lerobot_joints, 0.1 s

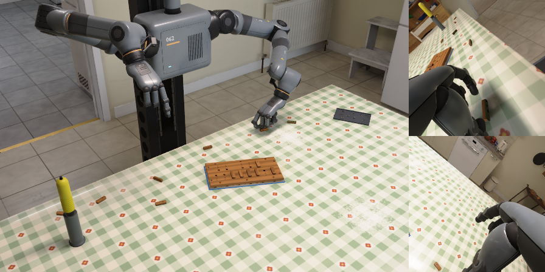R joints 46 122 -31 128 101 -56 37, 503 -359 346, 0 0 -100, 100 0 0, 71, tips 17 -13 122, 29 105 124, 6 44 75, -13 40 67. L joints 15 74 -33 126 94 -57 -48, 416 191 22, 0 0 -100, -4 100 0, 25, tips 17 -18 108, 27 -75 109, 6 -44 75, -13 -40 67. Torso joints 588. Base. Camera 1477 -869 950, -68 48 -55, 59 81 -2
{"right_j1.pos": 46.1, "right_j2.pos": 121.7, "right_j3.pos": -31.3, "right_j4.pos": 127.7, "right_j5.pos": 101.3, "right_j6.pos": -56.1, "right_j7.pos": 37.0, "right_grip.pos": 74, "right_thumb_x.pos": 16.8, "right_thumb_y.pos": -13.0, "right_thumb_z.pos": 121.8, "right_index_x.pos": 29.0, "right_index_y.pos": 104.9, "right_index_z.pos": 123.5, "right_middle_x.pos": 5.6, "right_middle_y.pos": 43.6, "right_middle_z.pos": 75.3, "right_ring_x.pos": -13.1, "right_ring_y.pos": 40.2, "right_ring_z.pos": 66.9, "left_j1.pos": 14.9, "left_j2.pos": 73.9, "left_j3.pos": -33.4, "left_j4.pos": 126.5, "left_j5.pos": 93.6, "left_j6.pos": -57.3, "left_j7.pos": -48.1, "left_grip.pos": 27, "left_thumb_x.pos": 17.0, "left_thumb_y.pos": -17.7, "left_thumb_z.pos": 107.8, "left_index_x.pos": 26.6, "left_index_y.pos": -75.3, "left_index_z.pos": 109.3, "left_middle_x.pos": 5.6, "left_middle_y.pos": -43.9, "left_middle_z.pos": 74.5, "left_ring_x.pos": -13.1, "left_ring_y.pos": -40.0, "left_ring_z.pos": 66.6, "t1.pos": 587.9, "forward.pos": 0.0, "left.pos": 0.0, "turn_left.pos": 0.0}

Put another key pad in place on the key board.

{"right_j1.pos": 46.1, "right_j2.pos": 121.8, "right_j3.pos": -31.3, "right_j4.pos": 127.7, "right_j5.pos": 101.3, "right_j6.pos": -56.0, "right_j7.pos": 37.0, "right_grip.pos": 74, "right_thumb_x.pos": 16.8, "right_thumb_y.pos": -12.6, "right_thumb_z.pos": 122.0, "right_index_x.pos": 29.1, "right_index_y.pos": 105.0, "right_index_z.pos": 123.5, "right_middle_x.pos": 5.6, "right_middle_y.pos": 43.4, "right_middle_z.pos": 75.0, "right_ring_x.pos": -12.7, "right_ring_y.pos": 40.1, "right_ring_z.pos": 67.5, "left_j1.pos": 17.3, "left_j2.pos": 71.4, "left_j3.pos": -34.8, "left_j4.pos": 123.6, "left_j5.pos": 94.2, "left_j6.pos": -59.9, "left_j7.pos": -51.3, "left_grip.pos": 14, "left_thumb_x.pos": 17.0, "left_thumb_y.pos": -23.9, "left_thumb_z.pos": 107.7, "left_index_x.pos": 25.8, "left_index_y.pos": -68.8, "left_index_z.pos": 109.2, "left_middle_x.pos": 5.6, "left_middle_y.pos": -43.9, "left_middle_z.pos": 74.6, "left_ring_x.pos": -13.3, "left_ring_y.pos": -40.1, "left_ring_z.pos": 66.2, "t1.pos": 587.9, "forward.pos": 0.0, "left.pos": 0.0, "turn_left.pos": 0.0}
